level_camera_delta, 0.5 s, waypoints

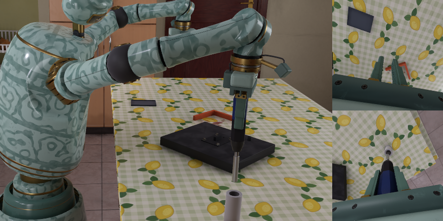R 184 339 989, -1 100 0, -29 0 -96, 31. L 80 386 1948, 0 100 0, 98 0 18, 20. Base. Camera 617, 1 31 95, 100 -4 0

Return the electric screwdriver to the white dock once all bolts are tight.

R500513495499501500489 L500500500
